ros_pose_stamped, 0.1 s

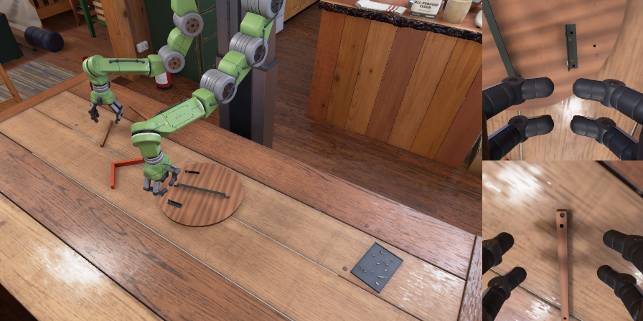R 404 -393 815, 3 -8 -100, -58 81 -8, 79, tips 18 -51 147, 18 44 147, -18 41 146, -18 -44 147. L 588 129 842, -12 -3 -99, 99 7 -12, 14, tips 18 15 130, 18 -15 131, -18 -15 130, -18 15 131. Base. Camera 1112 807 1710, -61 -42 -68, -56 83 0
right_pose: {position: {x: 0.4044, y: -0.3929, z: 0.8154}, orientation: {x: 0.303, y: -0.952, z: 0.044, w: 0.000}}
right_gripper: {position: 0.0790}
right_thumb: {thumb_x: 0.0184, thumb_y: -0.0509, thumb_z: 0.1468}
right_index: {index_x: 0.0184, index_y: 0.0441, index_z: 0.1468}
right_middle: {middle_x: -0.0184, middle_y: 0.0413, middle_z: 0.1464}
right_ring: {ring_x: -0.0184, ring_y: -0.0444, ring_z: 0.1468}
left_pose: {position: {x: 0.5883, y: 0.1293, z: 0.8417}, orientation: {x: -0.679, y: -0.732, z: 0.050, w: 0.033}}
left_gripper: {position: 0.0140}
left_thumb: {thumb_x: 0.0183, thumb_y: 0.0151, thumb_z: 0.1305}
left_index: {index_x: 0.0184, index_y: -0.0149, index_z: 0.1307}
left_middle: {middle_x: -0.0184, middle_y: -0.0150, middle_z: 0.1304}
left_ring: {ring_x: -0.0184, ring_y: 0.0150, ring_z: 0.1306}
base: {forward: 0.0000, left: 0.0000, turn_left: 0.000}

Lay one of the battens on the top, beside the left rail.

right_pose: {position: {x: 0.4063, y: -0.3981, z: 0.8102}, orientation: {x: 0.307, y: -0.952, z: 0.002, w: -0.001}}
right_gripper: {position: 0.0600}
right_thumb: {thumb_x: 0.0184, thumb_y: -0.0419, thumb_z: 0.1468}
right_index: {index_x: 0.0184, index_y: 0.0321, index_z: 0.1468}
right_middle: {middle_x: -0.0184, middle_y: 0.0293, middle_z: 0.1464}
right_ring: {ring_x: -0.0184, ring_y: -0.0324, ring_z: 0.1468}
left_pose: {position: {x: 0.5881, y: 0.1290, z: 0.8419}, orientation: {x: -0.678, y: -0.733, z: 0.050, w: 0.033}}
left_gripper: {position: 0.0135}
left_thumb: {thumb_x: 0.0183, thumb_y: 0.0146, thumb_z: 0.1303}
left_index: {index_x: 0.0184, index_y: -0.0146, index_z: 0.1308}
left_middle: {middle_x: -0.0184, middle_y: -0.0153, middle_z: 0.1305}
left_ring: {ring_x: -0.0184, ring_y: 0.0153, ring_z: 0.1307}
base: {forward: 0.0000, left: -0.0001, turn_left: 0.000}
